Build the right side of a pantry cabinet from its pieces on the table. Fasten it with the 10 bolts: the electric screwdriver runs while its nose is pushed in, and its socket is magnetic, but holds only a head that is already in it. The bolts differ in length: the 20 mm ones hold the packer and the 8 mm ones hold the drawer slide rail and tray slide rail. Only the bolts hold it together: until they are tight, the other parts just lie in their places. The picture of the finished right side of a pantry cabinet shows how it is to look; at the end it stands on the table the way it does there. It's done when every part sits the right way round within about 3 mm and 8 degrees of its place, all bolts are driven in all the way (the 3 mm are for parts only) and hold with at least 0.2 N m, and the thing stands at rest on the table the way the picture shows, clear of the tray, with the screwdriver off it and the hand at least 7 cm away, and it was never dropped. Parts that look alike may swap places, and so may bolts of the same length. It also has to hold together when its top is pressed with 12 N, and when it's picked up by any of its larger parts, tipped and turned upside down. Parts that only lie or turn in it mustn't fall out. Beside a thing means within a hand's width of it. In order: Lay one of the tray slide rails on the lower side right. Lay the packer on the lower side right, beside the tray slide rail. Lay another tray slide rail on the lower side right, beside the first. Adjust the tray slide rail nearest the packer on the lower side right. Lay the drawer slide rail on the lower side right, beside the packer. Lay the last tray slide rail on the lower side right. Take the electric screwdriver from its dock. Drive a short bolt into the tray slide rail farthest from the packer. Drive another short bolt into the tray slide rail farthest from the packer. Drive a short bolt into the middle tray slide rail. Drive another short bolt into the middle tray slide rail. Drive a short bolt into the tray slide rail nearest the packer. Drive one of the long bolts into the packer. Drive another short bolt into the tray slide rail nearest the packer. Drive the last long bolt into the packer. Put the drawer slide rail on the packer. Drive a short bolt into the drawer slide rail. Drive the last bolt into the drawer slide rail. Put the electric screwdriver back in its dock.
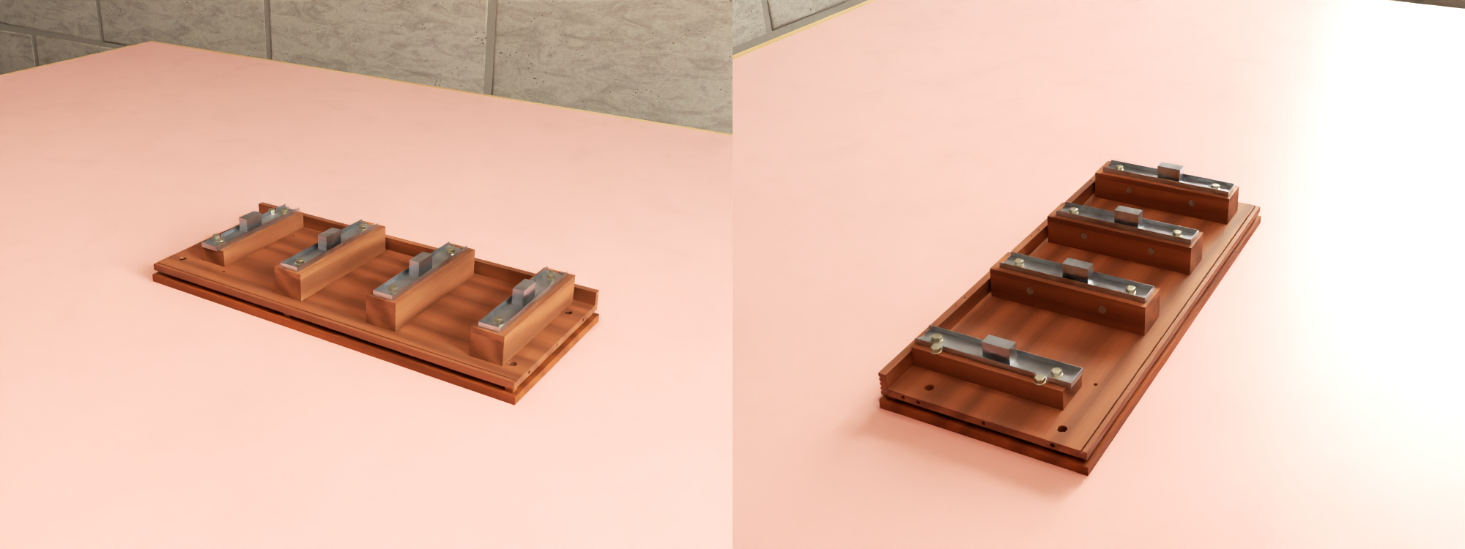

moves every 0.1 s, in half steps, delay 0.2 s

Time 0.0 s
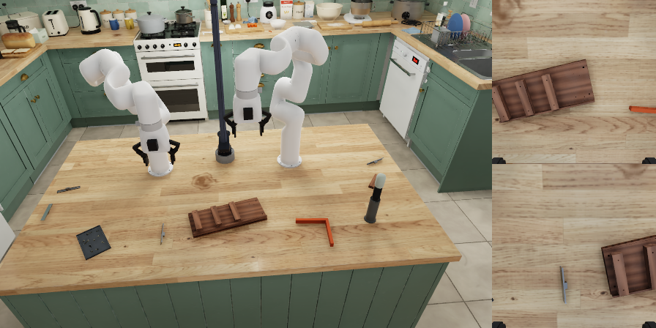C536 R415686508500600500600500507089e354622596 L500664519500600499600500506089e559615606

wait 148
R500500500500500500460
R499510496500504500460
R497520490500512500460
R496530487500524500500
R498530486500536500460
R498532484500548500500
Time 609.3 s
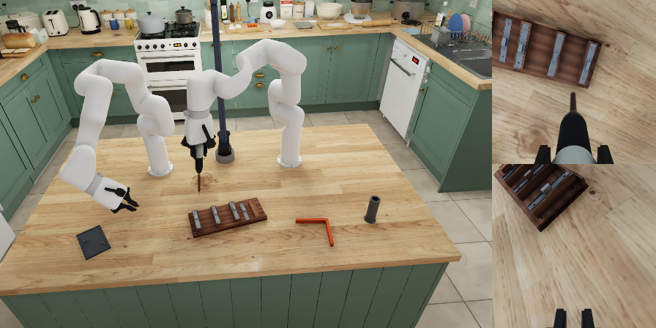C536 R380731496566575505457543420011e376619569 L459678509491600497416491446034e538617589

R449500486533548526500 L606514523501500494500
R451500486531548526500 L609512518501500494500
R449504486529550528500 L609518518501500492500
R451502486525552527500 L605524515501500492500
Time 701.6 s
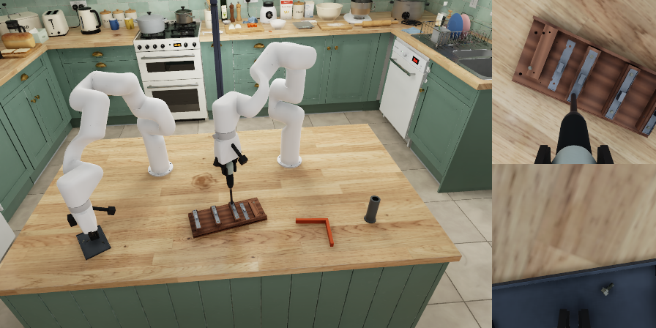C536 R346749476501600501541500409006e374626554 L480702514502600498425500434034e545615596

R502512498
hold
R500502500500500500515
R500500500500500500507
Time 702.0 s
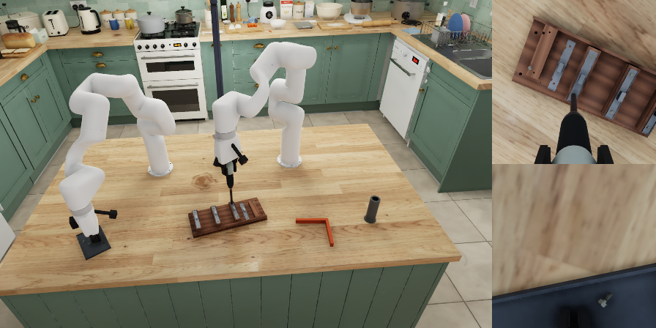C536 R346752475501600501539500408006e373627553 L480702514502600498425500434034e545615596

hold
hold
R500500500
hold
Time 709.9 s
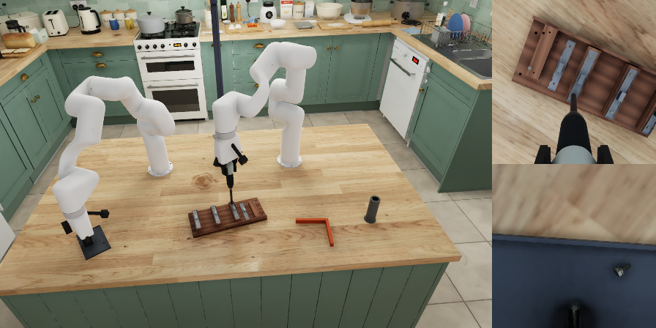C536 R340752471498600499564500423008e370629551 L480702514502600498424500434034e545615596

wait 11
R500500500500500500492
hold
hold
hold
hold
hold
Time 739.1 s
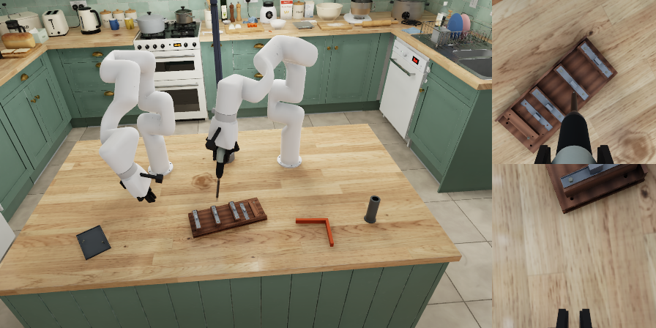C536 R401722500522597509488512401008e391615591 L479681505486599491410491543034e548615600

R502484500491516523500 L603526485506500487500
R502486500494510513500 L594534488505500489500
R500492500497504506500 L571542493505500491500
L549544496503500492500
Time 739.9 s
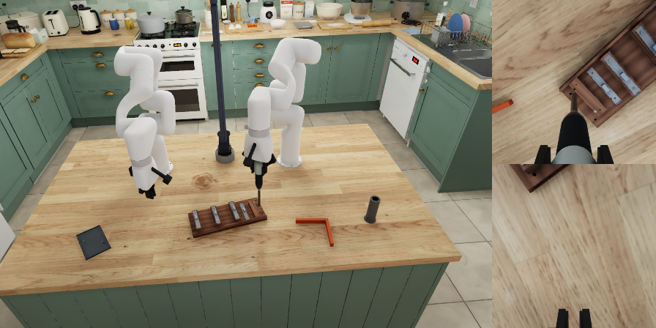C536 R402718500500600499471499404008e394616599 L509694502499600497410501544034e550615601

L498496500
hold
hold
hold
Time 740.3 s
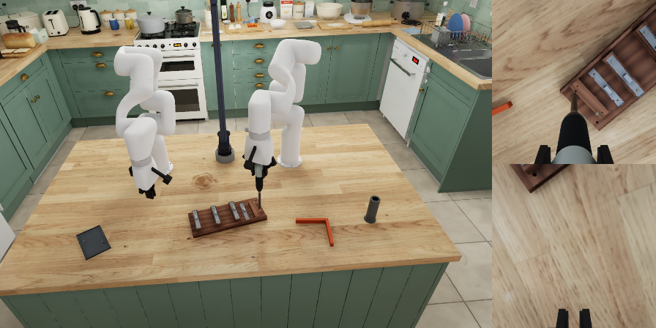C536 R402718500500600499471499404008e394616599 L509696502499600497410501544034e550615601

hold
hold
hold
hold
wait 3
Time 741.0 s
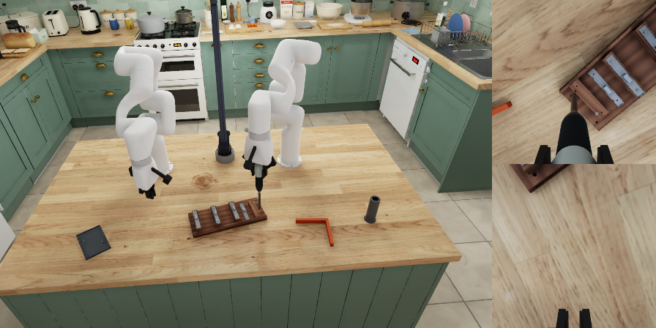C536 R402718500500600499471499404008e394616599 L508696502499600497410501544034e550615601

hold
hold
hold
hold
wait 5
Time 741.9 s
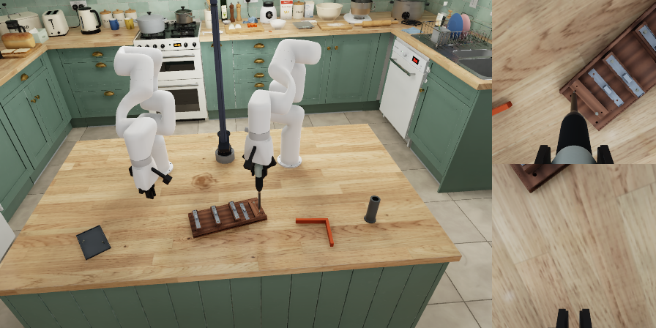C536 R402718500500600499471499404008e394616599 L508696502499600497410501544034e550615601

hold
hold
hold
hold
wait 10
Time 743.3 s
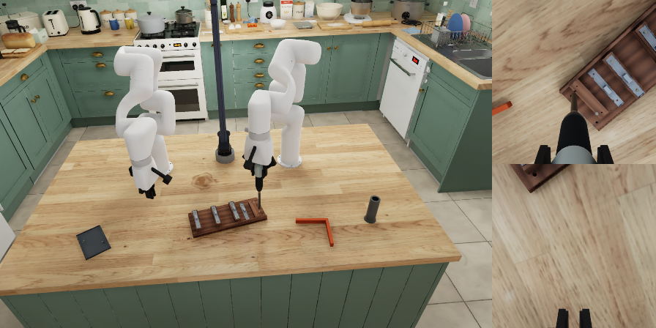C536 R402718500500600499471499404008e394616599 L508696502499600497410501544034e550615601

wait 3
L498502502
L498508504
L496512503
L498512500
L500508500
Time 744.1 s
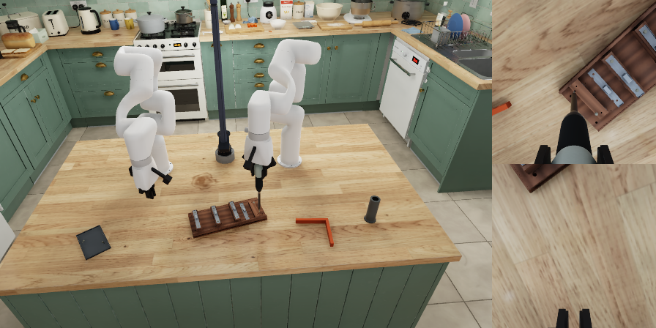C536 R402718500500600499471499404008e394616599 L508697502499600498410501544034e550615601

L502510500
L500510500
L500510500
L500508500
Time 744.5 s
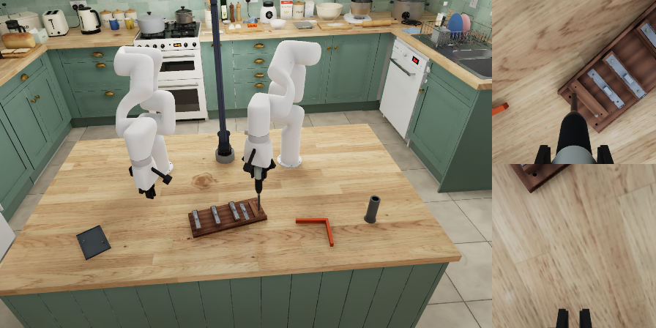C536 R402718500500600499471499404008e394616599 L508700502499600497410501544034e550615600

L500506498
hold
L500502500
L500498500
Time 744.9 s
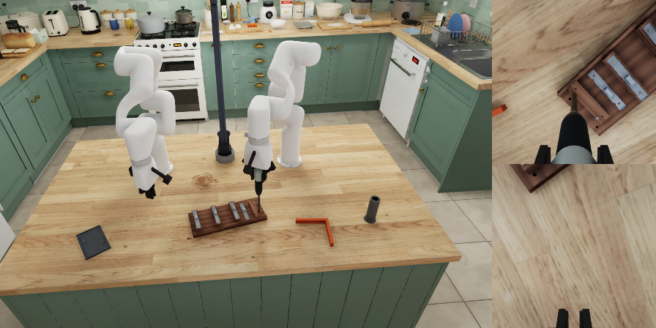C536 R402718500500600499471499404008e394616599 L508701502499600497410500544034e549615600

hold
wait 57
L500498502
L500500502
L500500502
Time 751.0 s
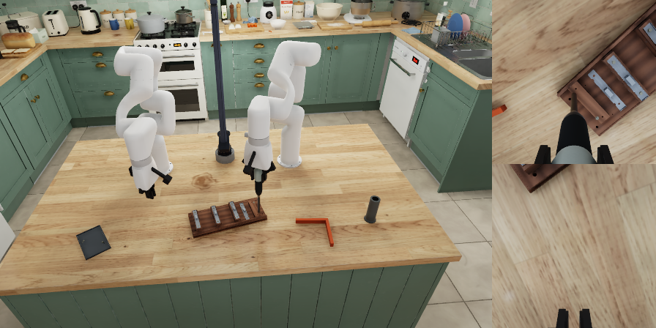C536 R402718500500600499471499404008e394616599 L508701502499600497410500544034e549615600

L502500502
hold
hold
hold
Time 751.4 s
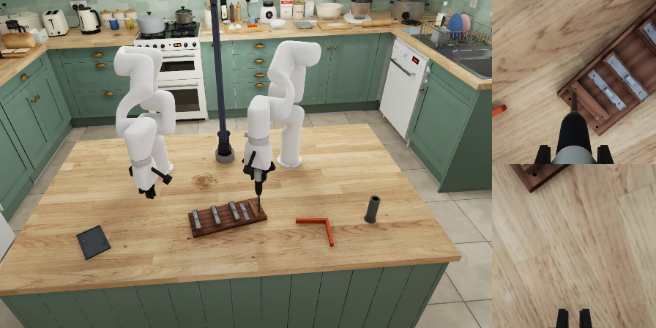C536 R402718500500600499471499404008e394616599 L508701502499600497410501544034e550615600

L500500498
hold
hold
hold
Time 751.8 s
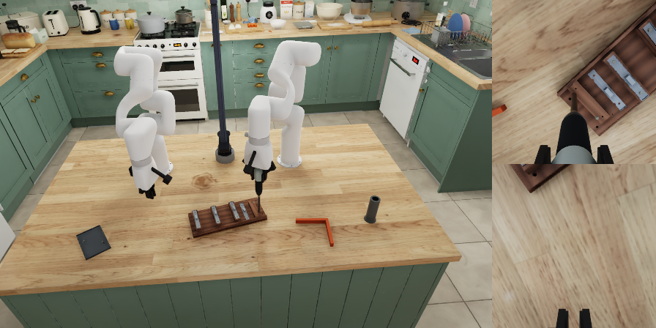C536 R402718500500600499471499404008e394616599 L508701502499600497410500544034e550615600

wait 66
L500504500
L500508500
hold
L502508500
hold
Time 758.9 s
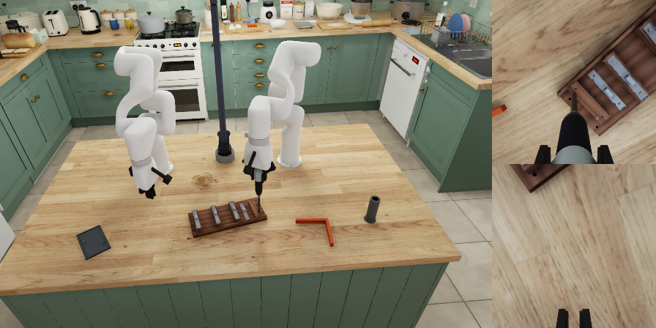C536 R402718500500600499471499404008e394616599 L508702502499600497410500544034e549615600

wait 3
L500508502
L500510502
hold
hold
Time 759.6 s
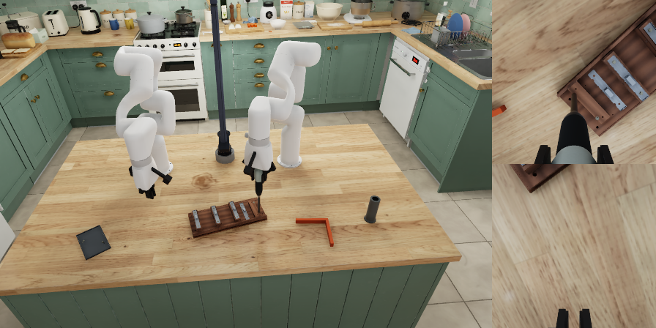C536 R402718500500600499471499404008e394616599 L508702502499600498410500543034e549615600

hold
L502510500
hold
hold
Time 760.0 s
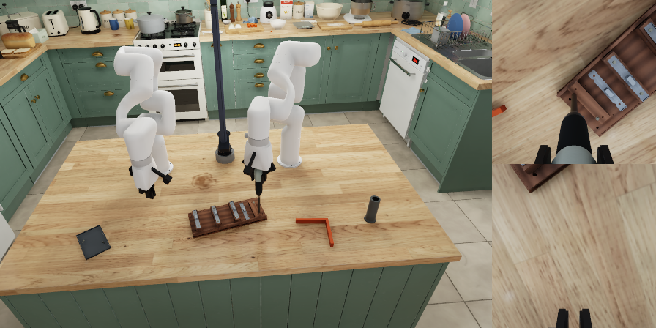C536 R402718500500600499471499404008e394616599 L508702502499600497410500544034e549615600

hold
L500510502
hold
hold
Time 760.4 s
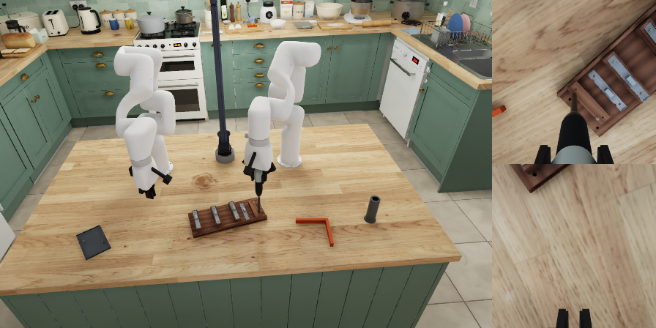C536 R402718500500600499471499404008e394616599 L508702502499600498410500544034e549615600

hold
L502510502
hold
hold
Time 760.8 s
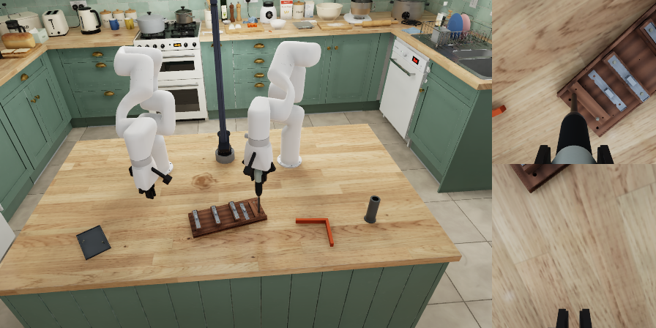C536 R402718500500600499471499404008e394616599 L508702502499600497410500544034e549615600

L500510500
hold
hold
L502510502
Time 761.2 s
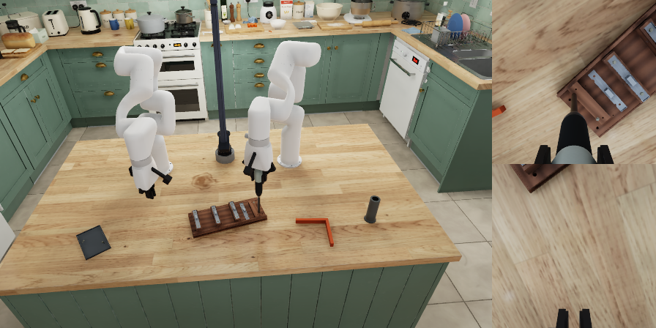C536 R402718500500600499471499404008e394616599 L508703502499600498410500544034e549615599

hold
hold
hold
L500512502
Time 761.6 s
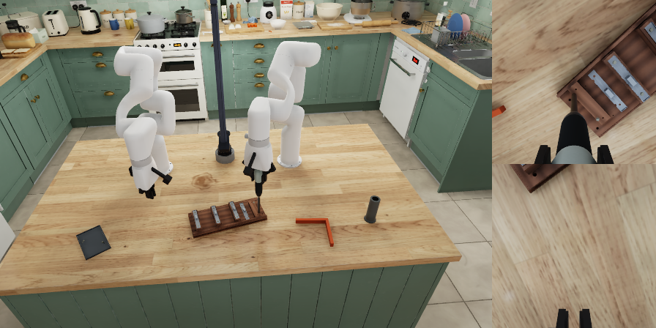C536 R402718500500600499471499404008e394616599 L508703502499600497410500544034e549615600

hold
hold
hold
hold
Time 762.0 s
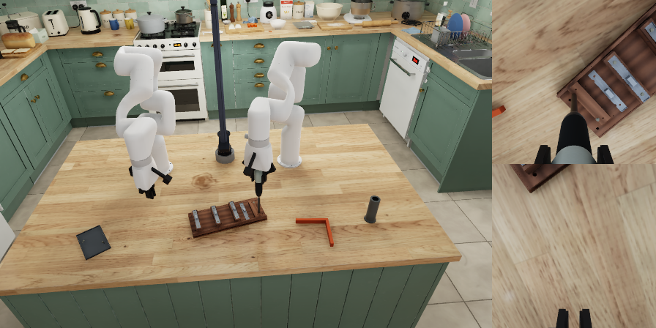C536 R402718500500600499471499404008e394616599 L508703502499600497410500544034e549615599

hold
L502512502
hold
hold
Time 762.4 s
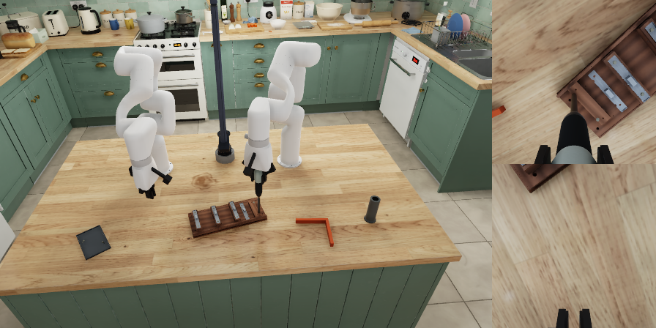C536 R402718500500600499471499404008e394616599 L508703502499600497410500544034e549615599

hold
hold
hold
hold
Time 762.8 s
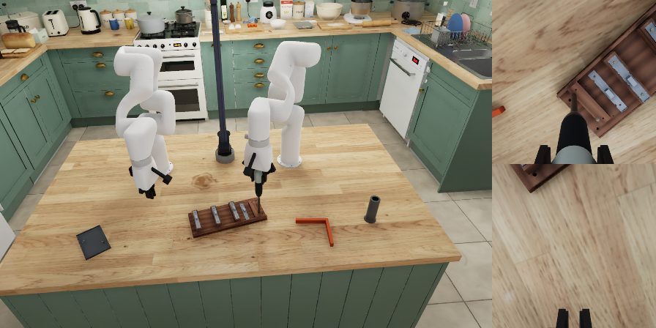C536 R402718500500600499471499404008e394616599 L508703502499600497410500544034e549615599

L502512502
hold
hold
hold
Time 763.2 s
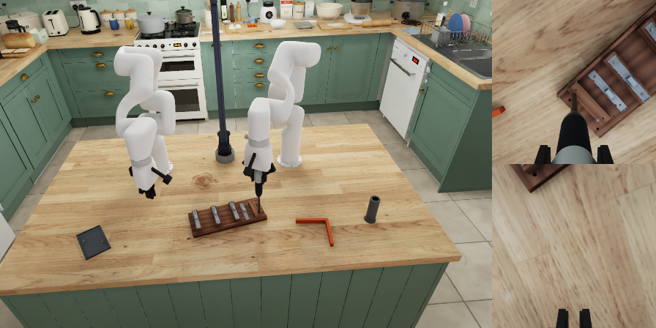C536 R402718500500600499471499404008e394616599 L508703502499600497410500544034e549615599

hold
hold
L500512502
hold
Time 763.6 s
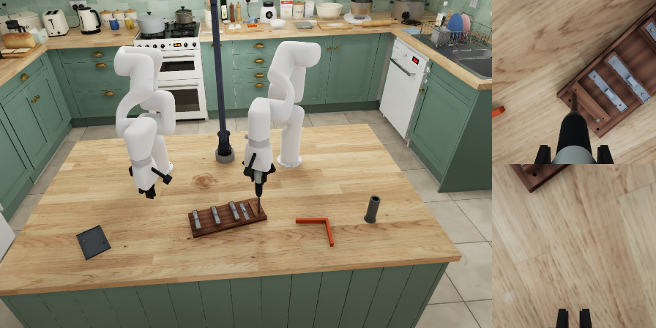C536 R402718500500600499471499404008e394616599 L508703502499600497410500544034e549615599

hold
hold
hold
hold
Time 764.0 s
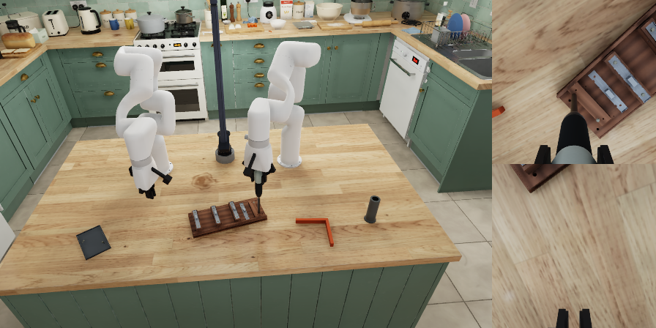C536 R402718500500600499471499404008e394616599 L508704502499600497410500544034e549615599

hold
L502512502
hold
hold
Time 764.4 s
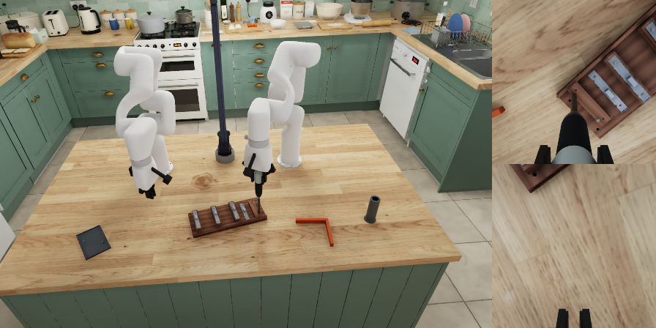C536 R402718500500600499471499404008e394616599 L508704502499600497410500544034e549615599

hold
hold
hold
hold
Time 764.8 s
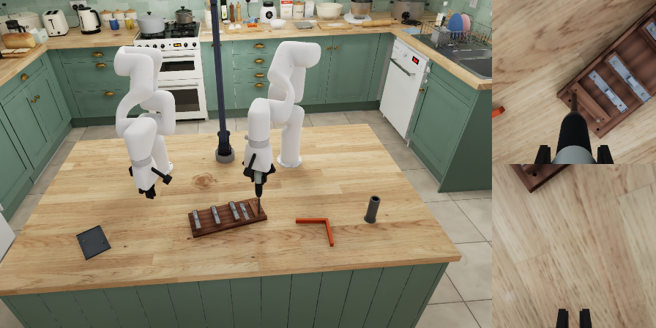C536 R402718500500600499471499404008e394616599 L508704502499600497410500544034e549615599

hold
hold
L502512502
hold
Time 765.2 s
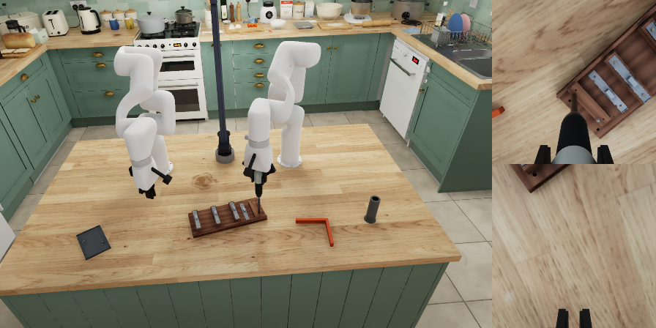C536 R402718500500600499471499404008e394616599 L508704502499600497410500543034e549615599

hold
hold
hold
hold
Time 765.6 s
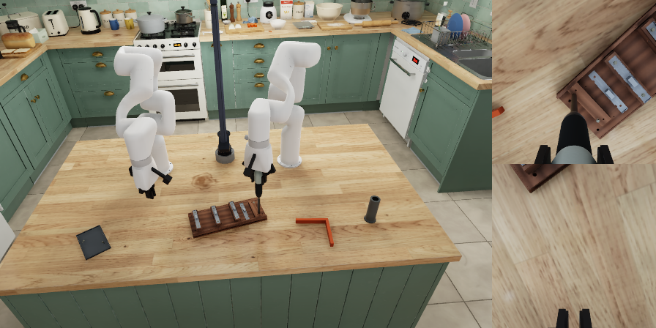C536 R402718500500600499471499404008e394616599 L508704502499600497410500544034e549615599

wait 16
L504506500502496502500
L508502497501492504500
L519502492505492509500
L528504489508496515500
L538508483509498521500
L545512481511500524500
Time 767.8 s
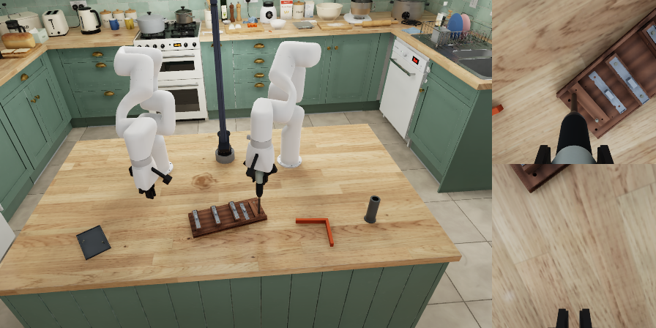C536 R402718500500600499471499404008e394616599 L510703501494600500408495540034e550615598

L545514477513500526500
L545516479513498526500
L541518481511498524500
L538518483509500521500
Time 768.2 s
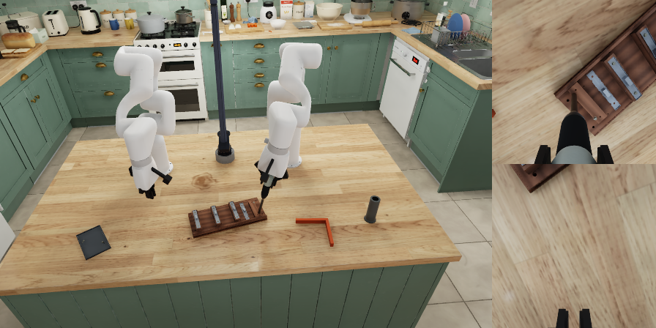C536 R402718500500600499471499404008e394616599 L519705497475596509411474538034e550616592

L530514488508500515500
L521506493505500511500
L512490498503500504500
L506470499
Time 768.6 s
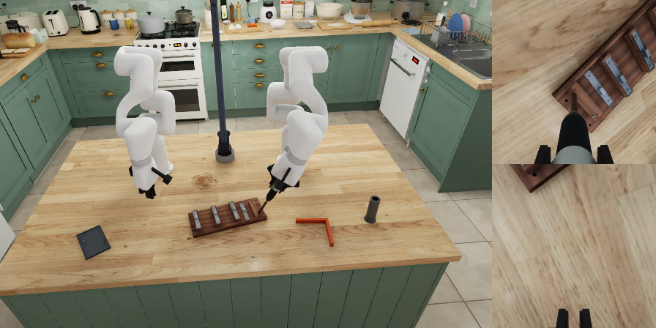C536 R402718500500600499471499404008e394616599 L526707493460590516417457535034e550617585

L506444499499500496500
L512426501497500492500
L531418508494500485500
L550424518492500481500
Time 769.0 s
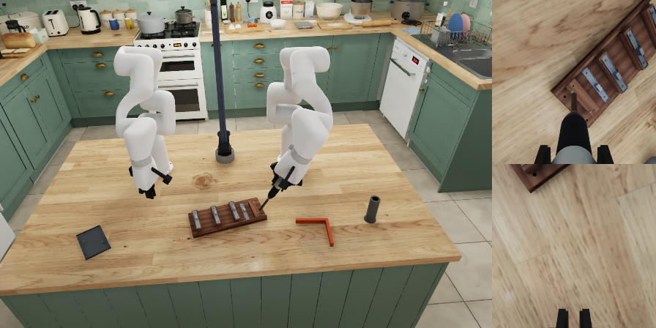C536 R402718500500600499471499404008e394616599 L528700494461591516416458535034e551616588

L574434523491500477500
L586448525491500475500
L595460530491500473500
L601466531489500472500
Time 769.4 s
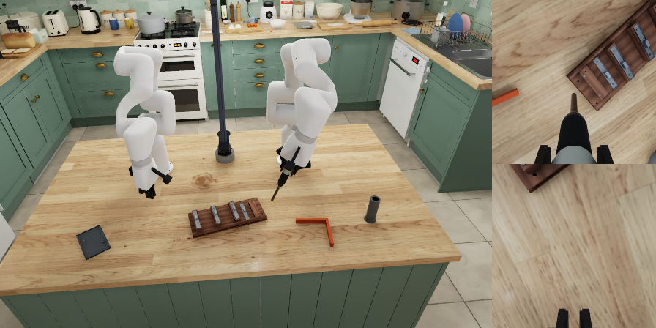C536 R402718500500600499471500404008e394616599 L539686497475596510411472537034e553615598

L593472530491500475500
L583474529491500477500
L564482522492500481500
L542488515496500487500
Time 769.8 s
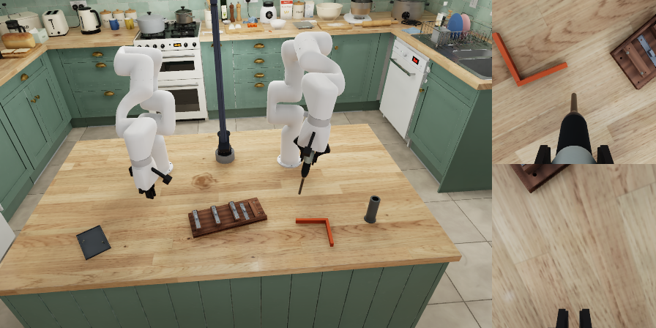C536 R402718500500600499471499404008e394616599 L558680503492600503408492538034e554615609

L521496509499502494500
hold
hold
hold
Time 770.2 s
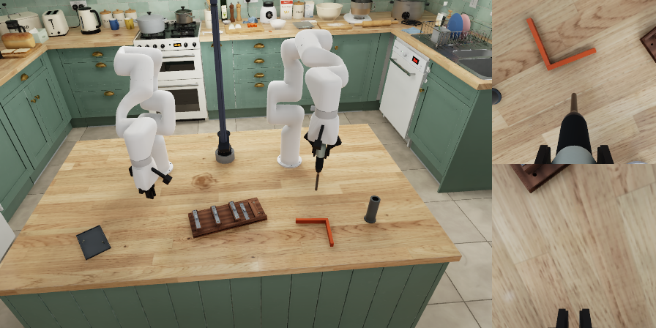C536 R402718500500600499471499404008e394616599 L566678506500600500408500539034e555616613

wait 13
R500500500500500500514
R510502497500502500500
R527504493500504500500
R554506487500504500500
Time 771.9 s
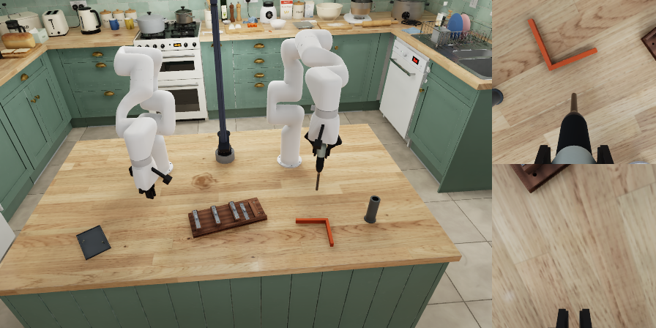C536 R402718500500600499471499404008e394616598 L566678506500600500408500539034e555616612

R575506481500506500500
R594510477500506500500
R598512474500506500500
R604518477500508500500
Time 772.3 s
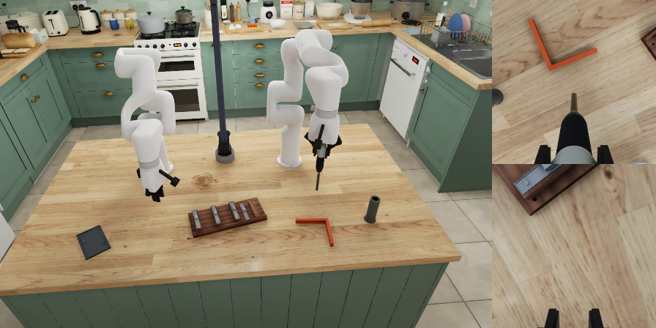C536 R414719497500600500468500405022e393615591 L566678506500600500408500539034e554616612

R601518480500510500500
R608518487500514500500
R604512493498520500500
R608512503498530500500
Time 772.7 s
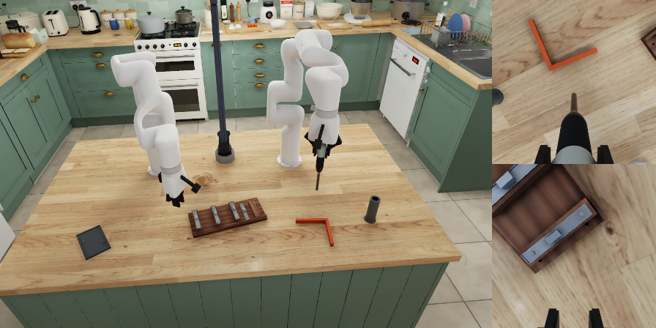C536 R435723493500600500462500408022e392617577 L566678506500600500408500539034e554616612

R609514512498538500500
R606516519500544500500
R605514529500550498500
R604512537500556498500
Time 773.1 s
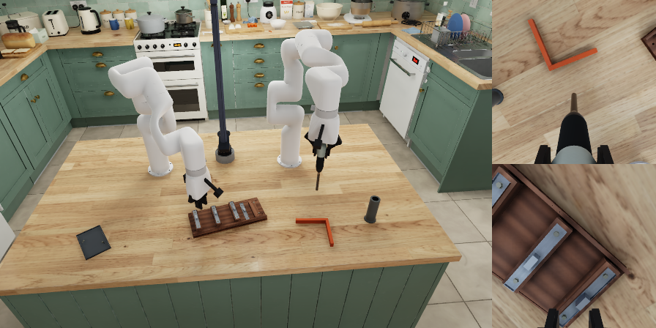C536 R455725493500600500445500416022e393619568 L566678506500600500408500539034e554616612

R602516541500560500500
R596520540500558500500
R593526544498552500500
R578538538498540500500
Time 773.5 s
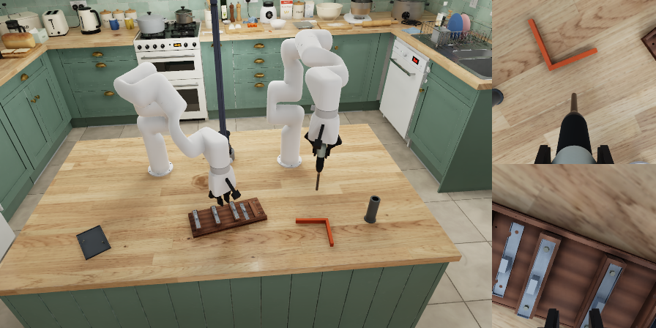C536 R478729501500600501415500447022e402624558 L566678506500600500408500539034e554616612

R561550532500526500500
R533552514500514500500
R515542508
R502526500
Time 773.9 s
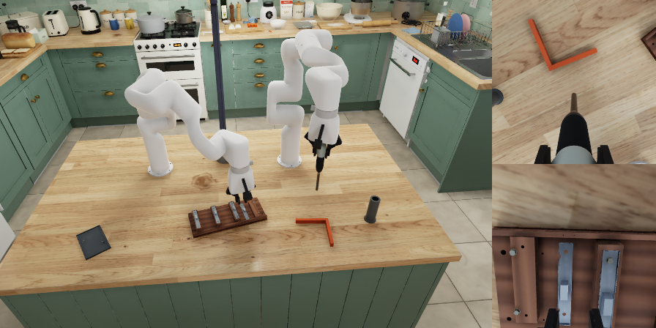C536 R492736508500600501405500469022e408629554 L566678506500600500408500539034e554616612

R498512500
hold
hold
hold
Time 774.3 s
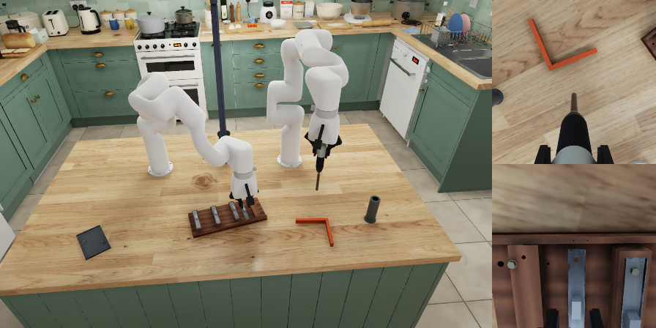C536 R494742509500600501404500471022e411631552 L566678506500600500408500539034e555616612

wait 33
R498506500
R496518500
R494530499
R498530500
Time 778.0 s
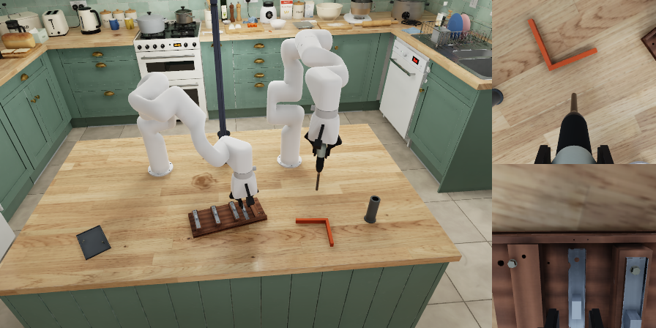C536 R494742509500600500404500471022e411631552 L566678506500600500408500539034e554616612

R500520500
R500510500
hold
hold
